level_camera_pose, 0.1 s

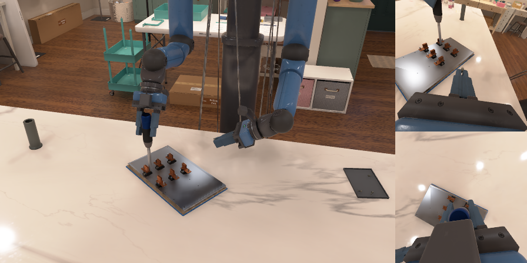R -160 568 932, -12 85 -51, -97 1 24, 35. L 70 648 999, -85 48 20, 23 0 97, 3. Camera 747, 0 52 85, 100 0 0
R460642483488585449403501524035 L518662500415548520523500597003

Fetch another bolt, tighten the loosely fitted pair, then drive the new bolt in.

R460642483488585449403501524000 L518662500414548520523500597005
